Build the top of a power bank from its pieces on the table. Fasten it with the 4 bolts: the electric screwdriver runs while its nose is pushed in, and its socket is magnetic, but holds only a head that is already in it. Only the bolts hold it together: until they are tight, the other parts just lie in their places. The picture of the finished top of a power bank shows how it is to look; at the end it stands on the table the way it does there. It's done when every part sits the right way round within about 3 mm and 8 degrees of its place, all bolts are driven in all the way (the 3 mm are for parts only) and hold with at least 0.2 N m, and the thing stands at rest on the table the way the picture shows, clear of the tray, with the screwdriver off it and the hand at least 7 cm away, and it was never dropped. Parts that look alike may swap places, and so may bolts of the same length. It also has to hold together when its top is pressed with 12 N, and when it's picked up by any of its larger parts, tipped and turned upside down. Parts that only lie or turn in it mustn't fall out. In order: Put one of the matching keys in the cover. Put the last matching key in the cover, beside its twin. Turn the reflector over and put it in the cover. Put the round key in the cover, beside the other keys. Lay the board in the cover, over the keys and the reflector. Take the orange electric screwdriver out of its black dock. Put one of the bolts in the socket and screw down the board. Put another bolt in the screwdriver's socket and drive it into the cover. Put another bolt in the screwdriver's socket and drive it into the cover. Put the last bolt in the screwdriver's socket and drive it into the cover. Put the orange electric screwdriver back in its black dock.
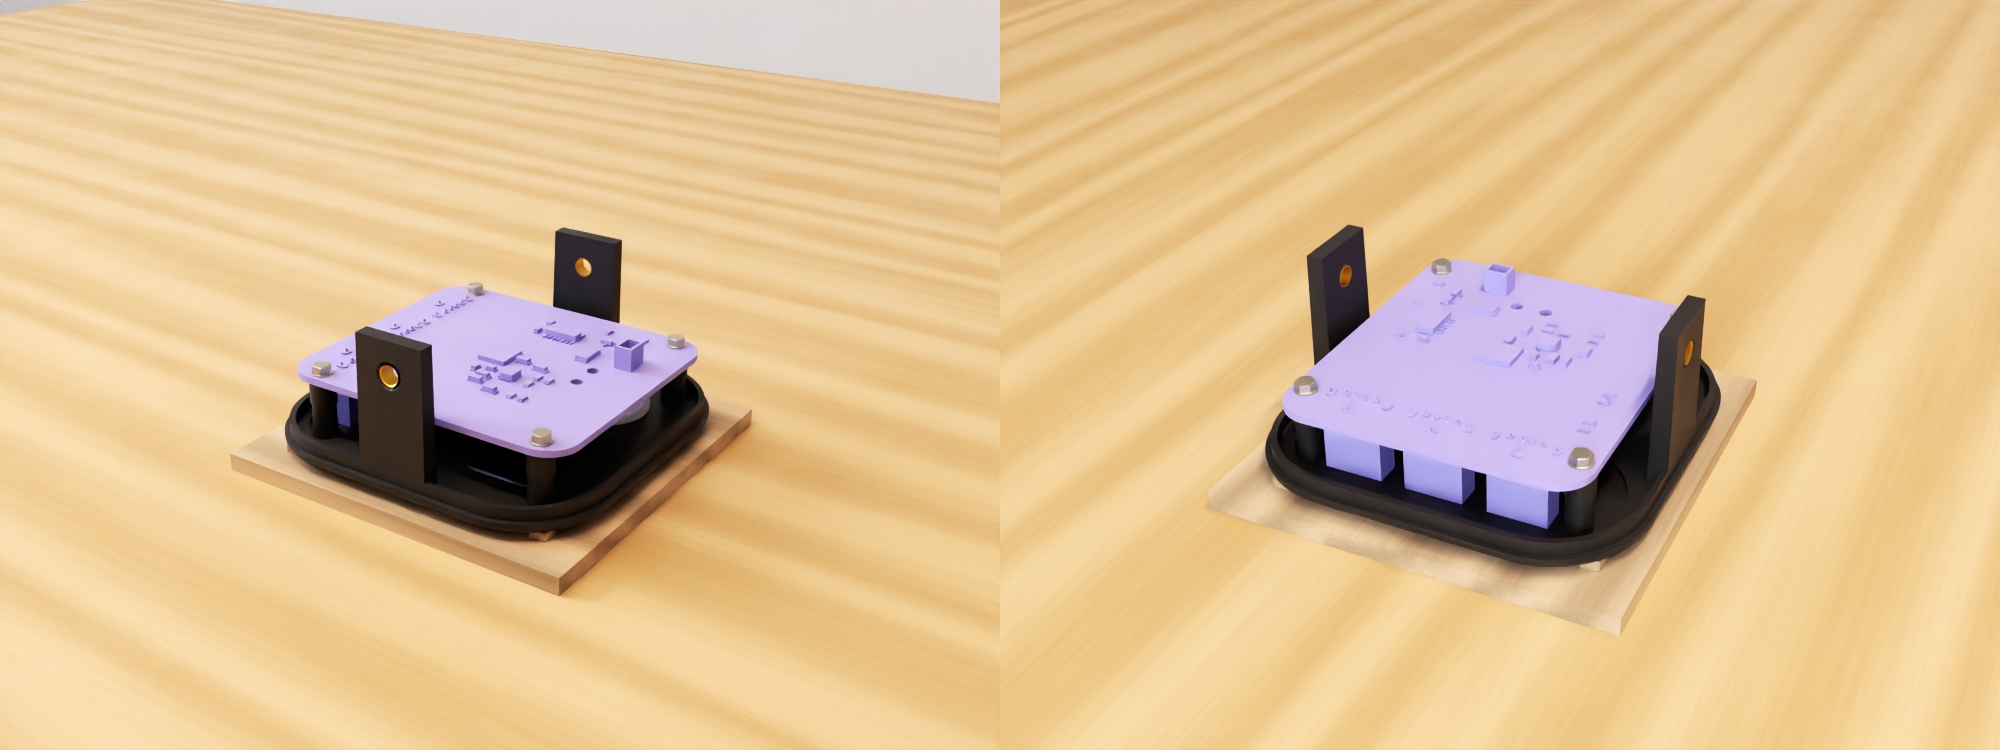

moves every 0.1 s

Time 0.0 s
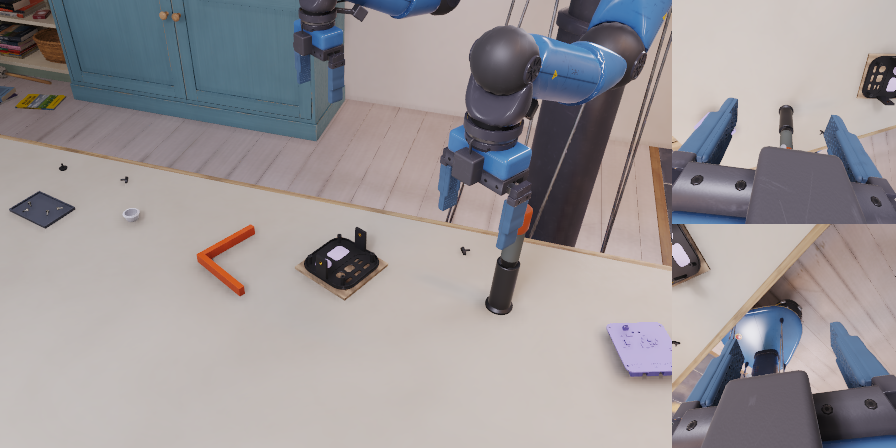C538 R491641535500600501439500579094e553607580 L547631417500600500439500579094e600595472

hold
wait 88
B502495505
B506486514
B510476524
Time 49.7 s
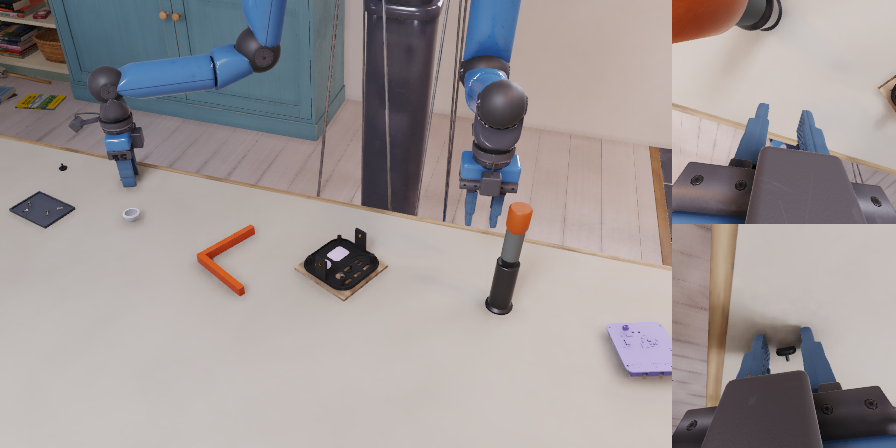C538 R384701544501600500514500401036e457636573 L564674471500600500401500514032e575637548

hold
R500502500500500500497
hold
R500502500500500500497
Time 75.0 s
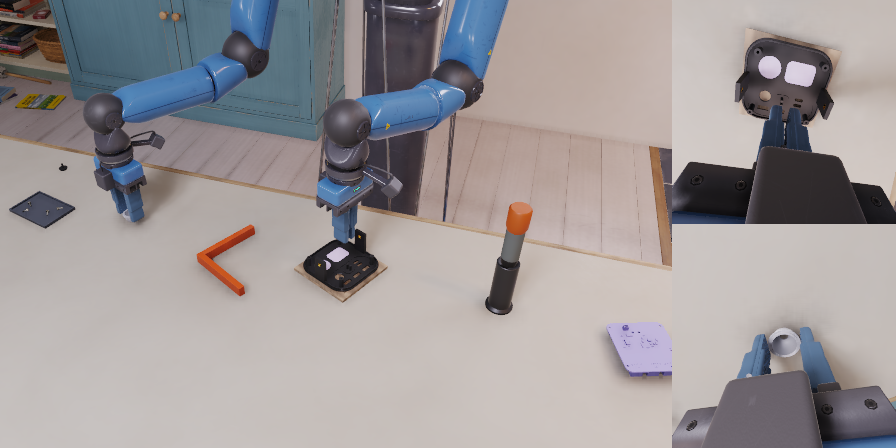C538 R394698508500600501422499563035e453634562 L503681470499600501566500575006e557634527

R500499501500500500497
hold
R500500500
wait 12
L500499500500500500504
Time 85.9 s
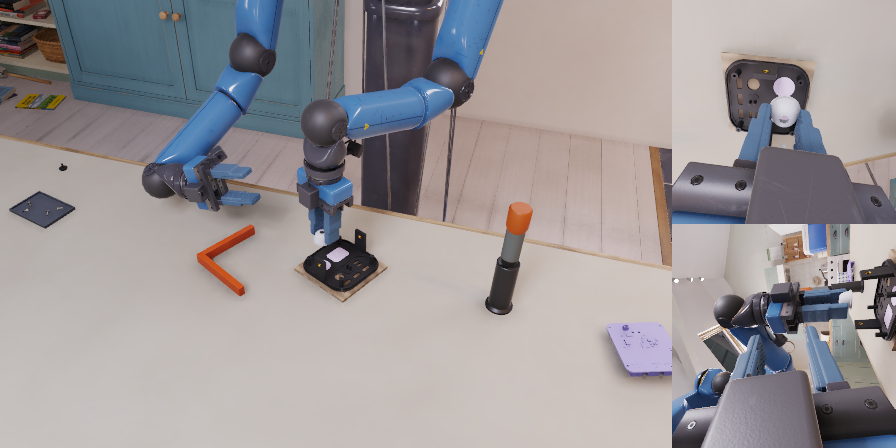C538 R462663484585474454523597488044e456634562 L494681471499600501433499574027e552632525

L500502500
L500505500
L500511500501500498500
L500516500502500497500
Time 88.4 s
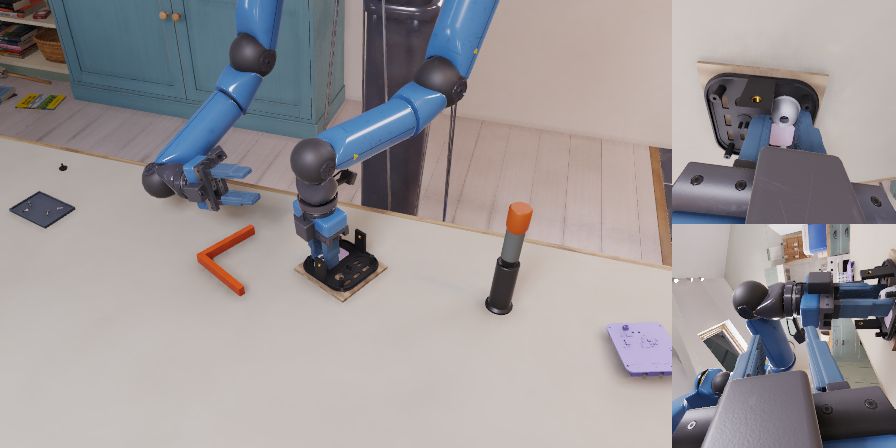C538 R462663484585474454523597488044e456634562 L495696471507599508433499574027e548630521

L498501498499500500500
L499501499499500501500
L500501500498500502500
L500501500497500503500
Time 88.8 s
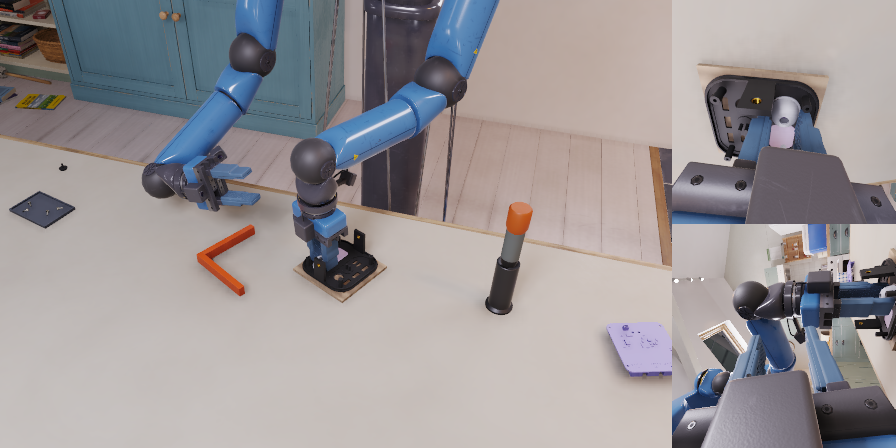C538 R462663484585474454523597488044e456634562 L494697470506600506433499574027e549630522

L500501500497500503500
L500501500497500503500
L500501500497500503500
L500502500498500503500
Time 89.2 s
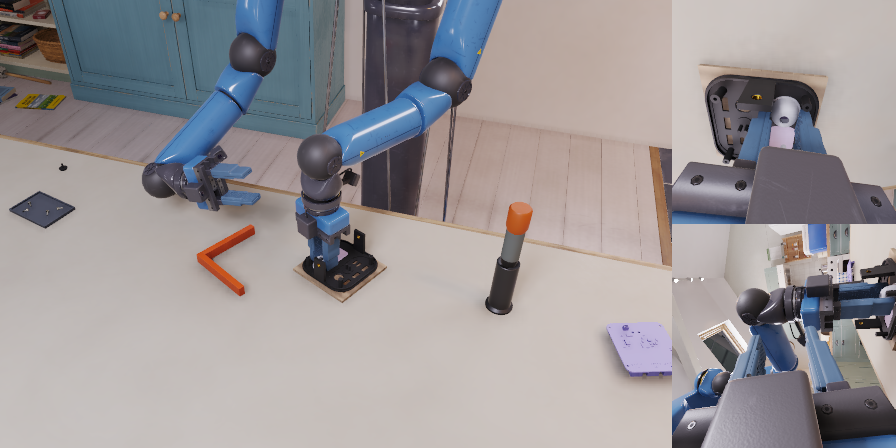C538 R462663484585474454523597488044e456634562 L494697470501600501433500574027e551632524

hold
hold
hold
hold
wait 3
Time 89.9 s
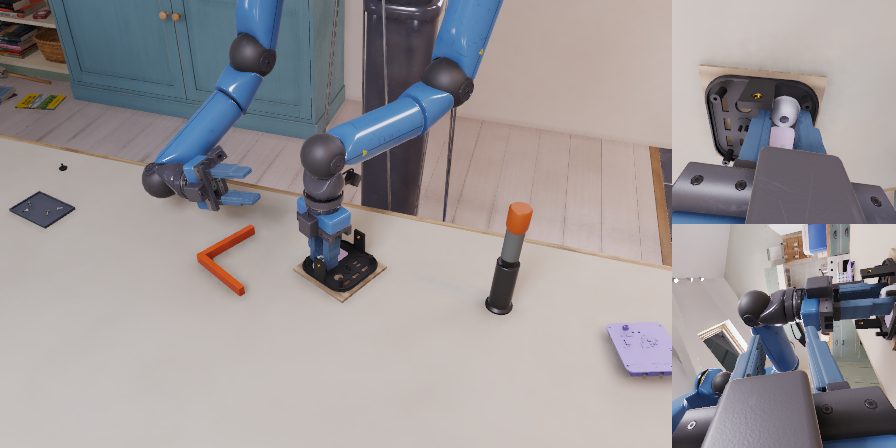C538 R462663484585474454523597488044e456634562 L494697470500600501433499574027e552632525

hold
hold
hold
hold
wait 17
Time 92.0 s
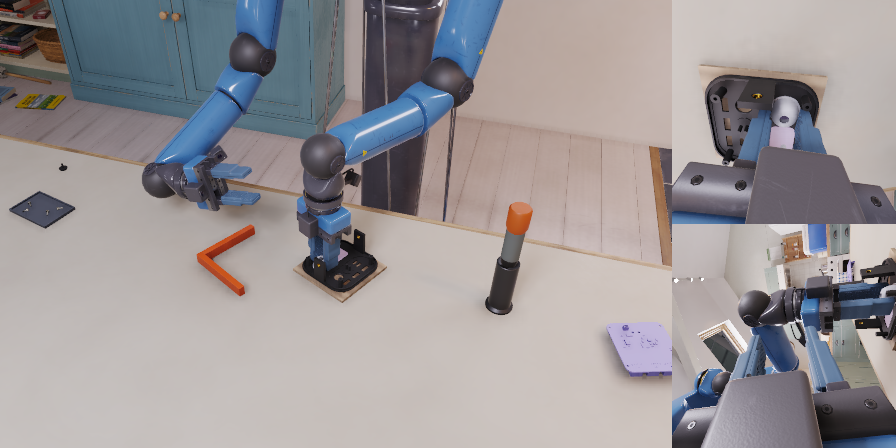C538 R462663484585474454523597488044e456634562 L494697470500600501433499574027e552632525

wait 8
L500502500500500500505
hold
hold
hold
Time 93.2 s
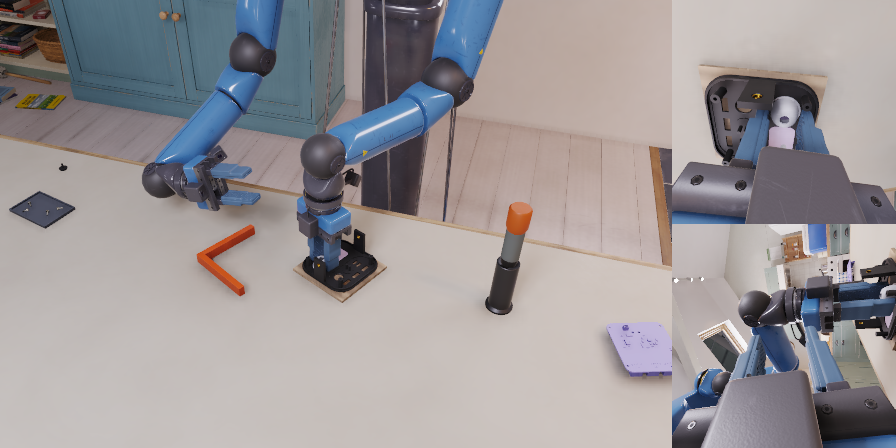C538 R462663484585474454523597488044e456634562 L494697470500600500433499574031e552632525

L500501500
hold
R498500504500499503500 L500498500
R494500509501498507500 L500496500
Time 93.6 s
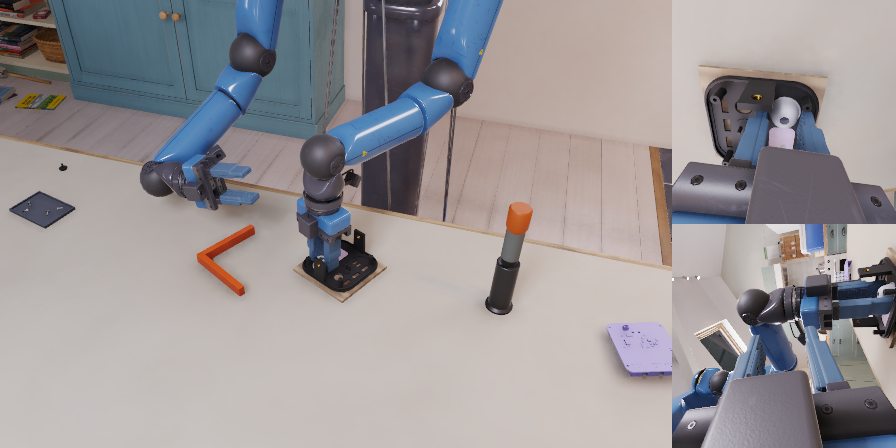C538 R461663485586477454520597488044e456634562 L494697470500600501433499574032e552632525

R485502515503498513503 L500491500
R474507520506499520500 L500484501
R465513520510500522500 L500477501
R458519516514503521497 L500470500
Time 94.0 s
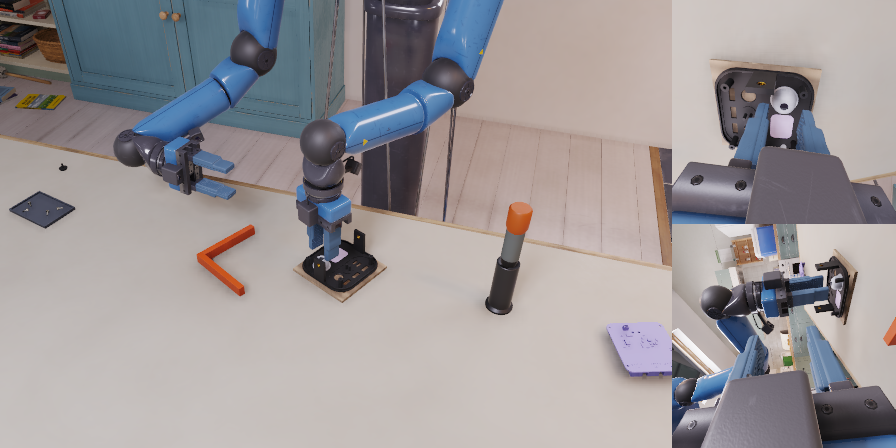C538 R449667493588507454492600500047e456635566 L494689471499600501433499574032e552632525

R453522512516507519500 L500472500
R451522511517509517500 L500479500
R450521511517509515497 L500488500
R449520512517510514500
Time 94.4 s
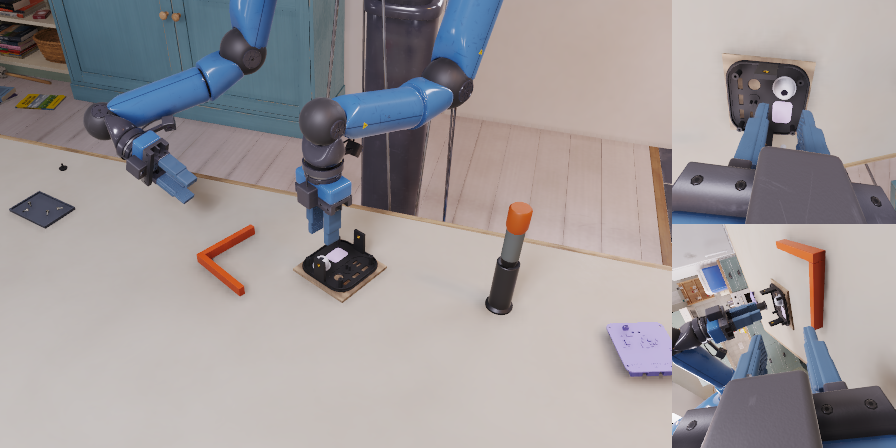C538 R427677498576540449470591527041e451634567 L494681470499600501433499574032e552632525

R450518515517510513500 L500499500
R450516517516510512500
R450515518515510512500
R450513520515511511500
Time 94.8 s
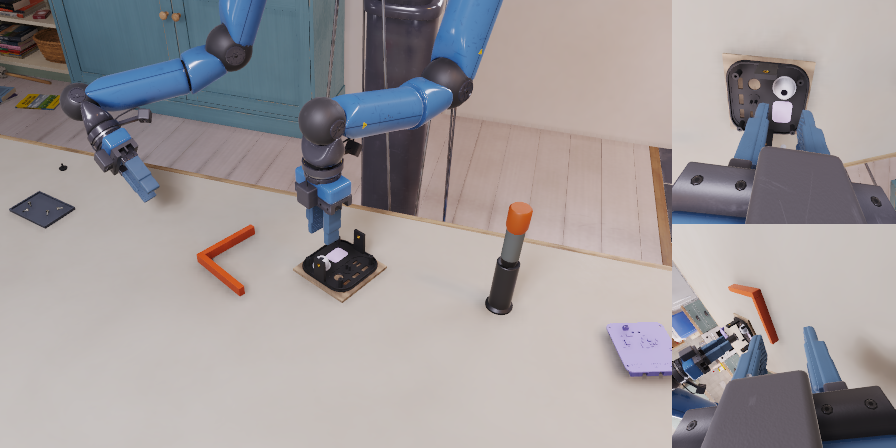C538 R405684506559564451461576553041e444632566 L494680470500600501433499574032e552632525

R450510522515511511500
R451509524515510511500
R451507526515510511503
R451505528515510510500
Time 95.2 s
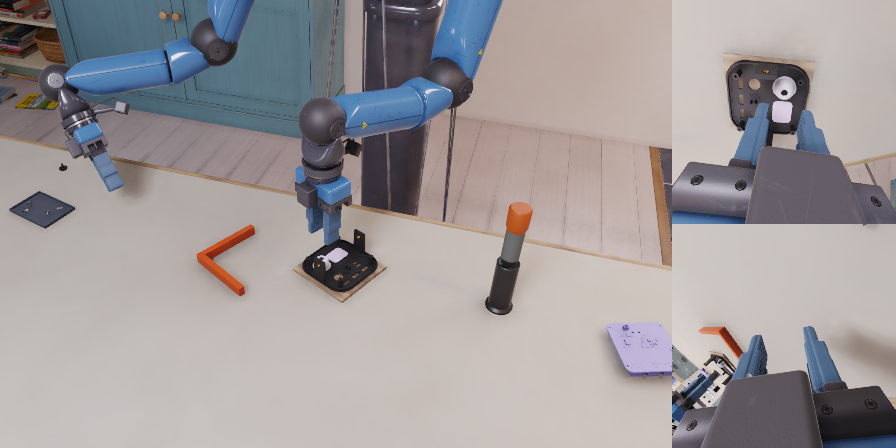C538 R384687517541582460461556574041e436629567 L494681470500600501433499574032e552632525

R453504529514510510500
R454502529514510509500
R454501530514509509497
R455501532513509510500
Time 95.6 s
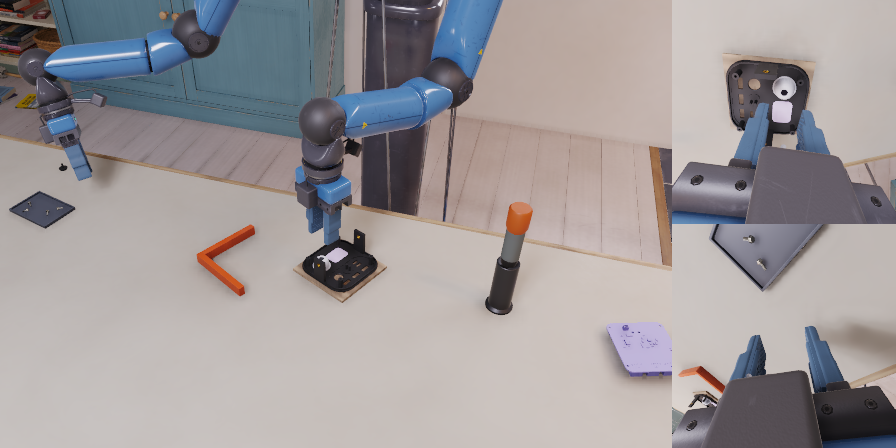C538 R364688531524593473467534588044e427625567 L494681470500600501433499574032e552632525

R456501533513509510500
R456502534513509509507
R457503534513508509500
R459504534513507509500
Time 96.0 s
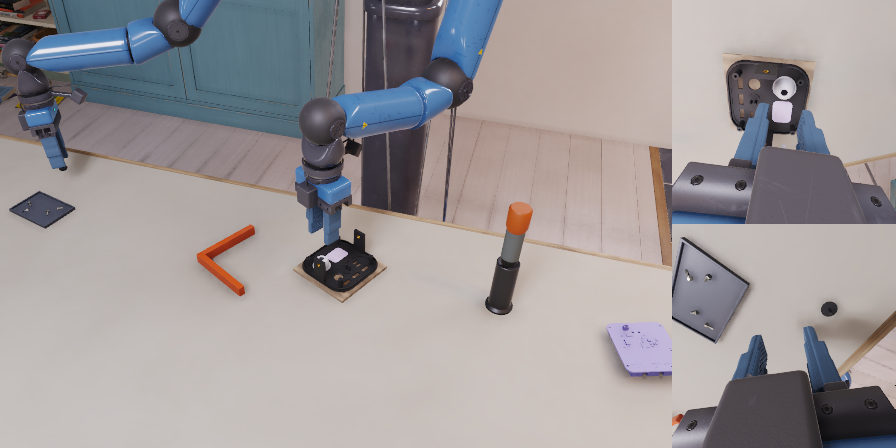C538 R345690546509599489476512596041e418619568 L494681470500600501433499574032e552632525

R465507530511506508500
R474512523508505506500
R485513513505503504503
R493511505503501502500
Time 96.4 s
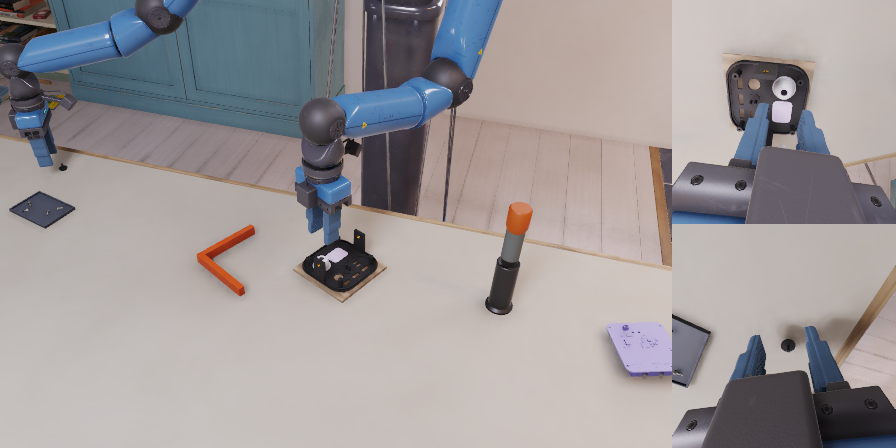C538 R335695554501600500481501598044e410613568 L494681470500600501433499574032e552632525

R498508501501500501497
hold
hold
hold
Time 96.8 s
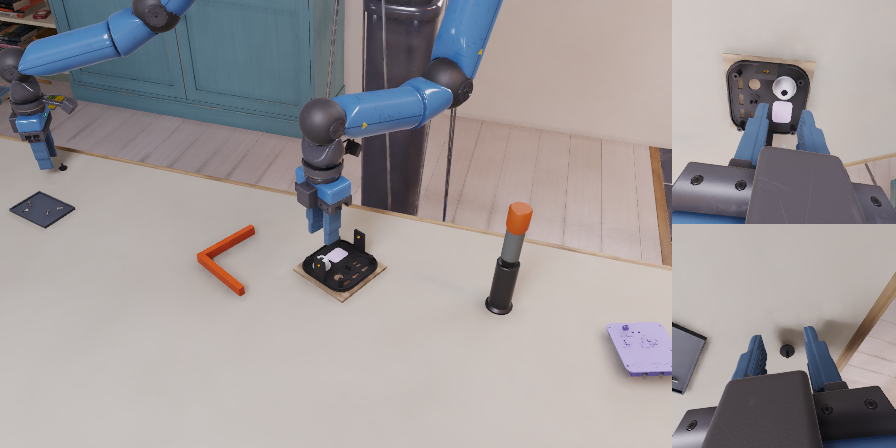C538 R335696554501600500481500598041e409612568 L494681470500600501433499574032e552632525

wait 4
R500499500500500500503
hold
hold
hold
R500500500500500500497
hold
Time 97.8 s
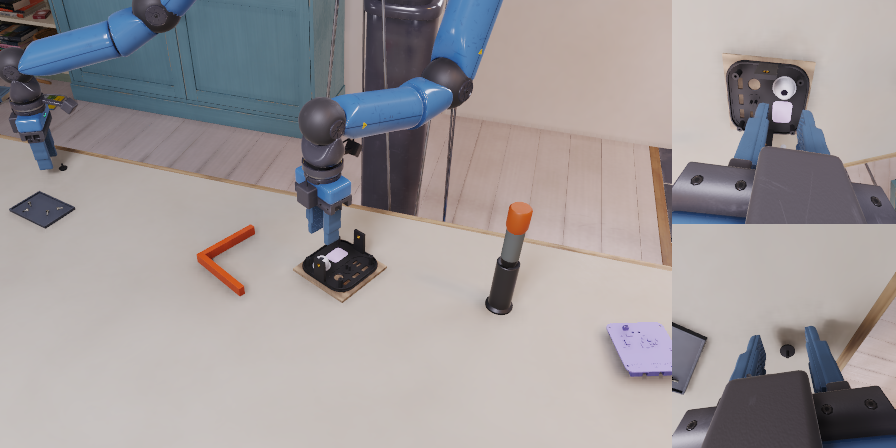C538 R335696554501600500481500598044e409612568 L494681470500600501433499574032e552632525

hold
hold
hold
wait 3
R502500500500500500493
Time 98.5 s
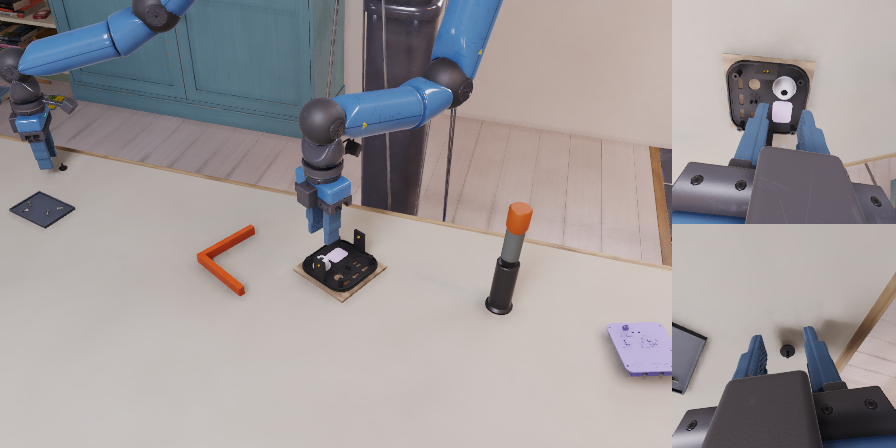C538 R335696554501600500481500598041e409612568 L494681470500600501433499574032e552632525

R504501501
R507503501
R509506501500500500504
R509506501500500500493
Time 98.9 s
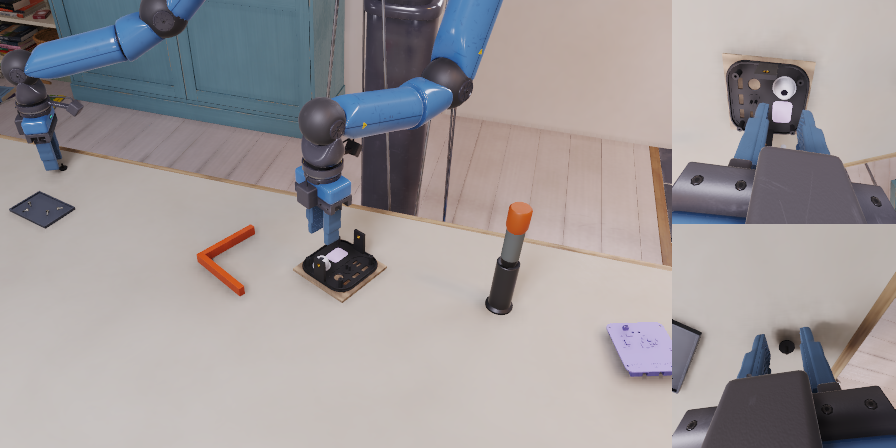C538 R338698555501600500481500598034e412614568 L494681470500600501433499574032e552632525

R505506501
R501504500
R500502500500500500493
R500500500500500501493
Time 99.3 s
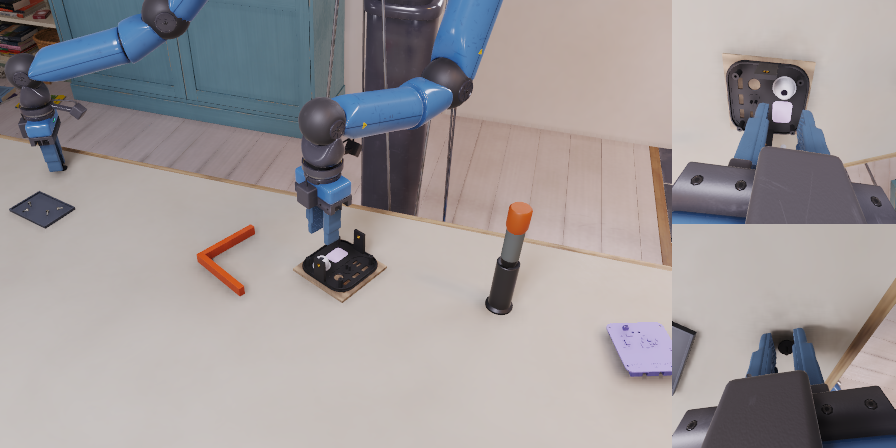C538 R339699555501600500481500598020e413615568 L494681470500600501433499574032e552632525

R500499500500500500493
hold
R500500500500500500495
hold
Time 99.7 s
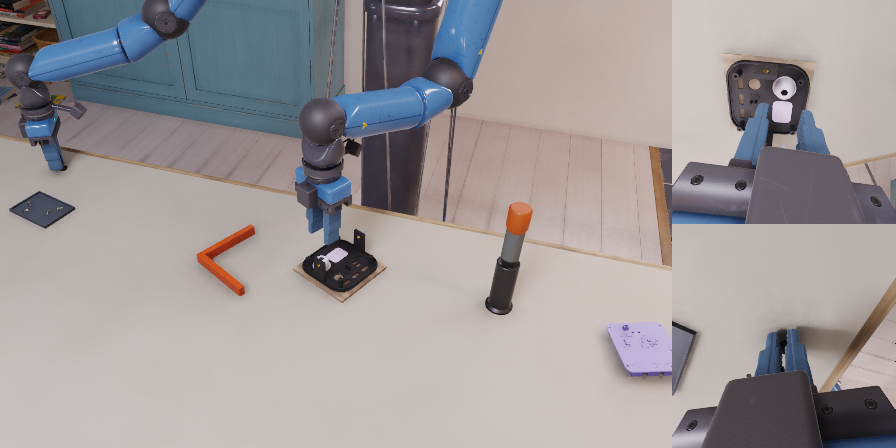C538 R339699555501600500481500598009e413615568 L494681470500600501433499574032e552632525

R500500500500500500497
hold
R500499500500500500497
hold
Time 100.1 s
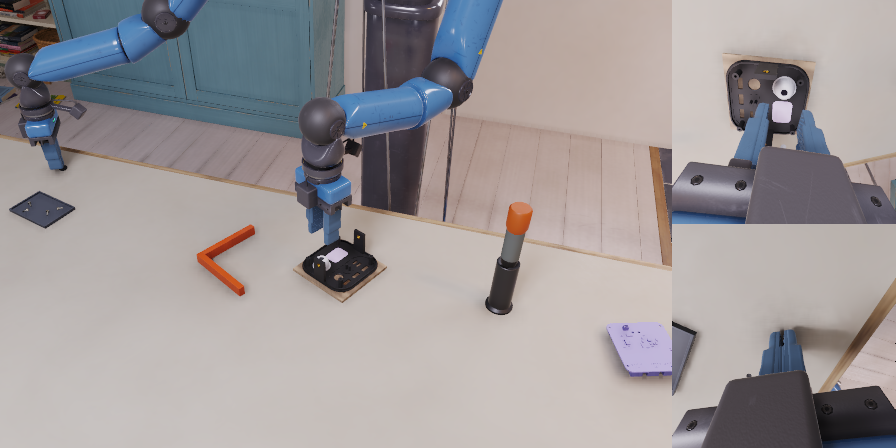C538 R339699555501600500481500598003e413615568 L494681470500600501433499574032e552632525

hold
R501500501500500500504
hold
hold
hold
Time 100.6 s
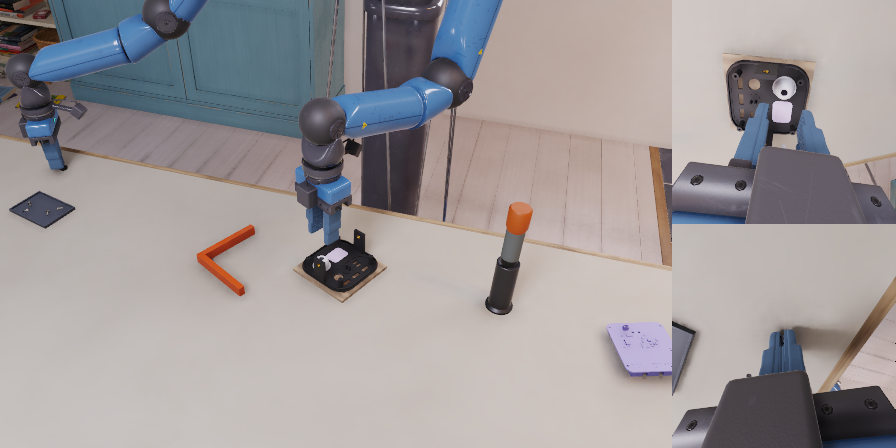C538 R339699555501600500481500598003e413615569 L494681470500600501433499574032e552632525

hold
hold
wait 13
R500497500 L505500503500499500500
R500494500 L511499506
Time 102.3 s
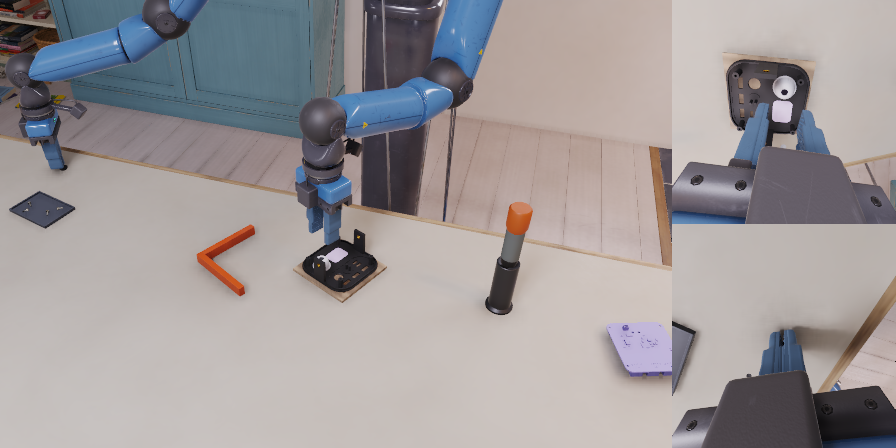C538 R339699555501600500481500598003e414616569 L495681471500600501433499574032e553632525

R500488500 L521498511500498500500
R501481499500499500500 L531497517500497500500
R508478495500497500500 L537496521500496500500
R516478491500495500500 L541497523500495500500
